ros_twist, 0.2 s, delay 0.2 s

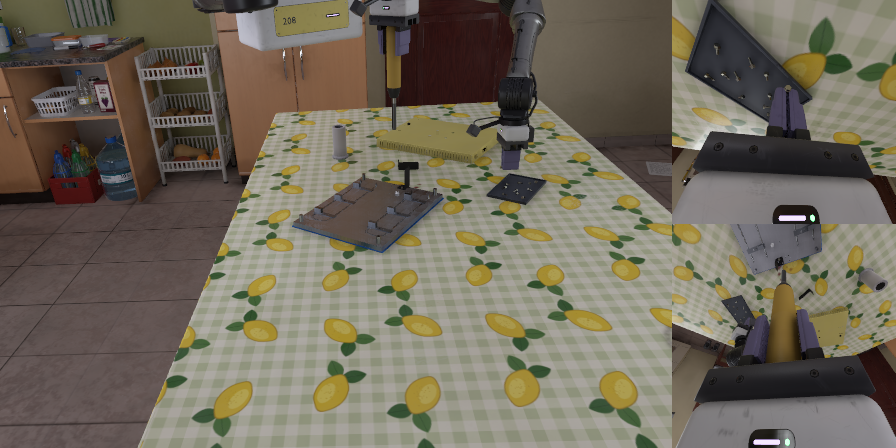R 390 53 349, 0 0 -100, -93 -37 0, 31. L 498 322 49, 7 -4 -100, -87 49 -8, 2. Base. Camera 1434 -613 571, -80 38 -47, 46 89 -6

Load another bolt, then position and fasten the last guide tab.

right_twist: {linear: {x: -0.003, y: 0.185, z: -0.004}, angular: {x: 0.00, y: 0.00, z: 0.00}}
right_gripper: {position: 0.000}
left_twist: {linear: {x: -0.132, y: -0.187, z: 0.085}, angular: {x: -1.35, y: 0.43, z: 0.39}}
left_gripper: {position: 0.000}
cmd_vel: {linear: {x: 0.000, y: 0.000}, angular: {z: 0.00}}
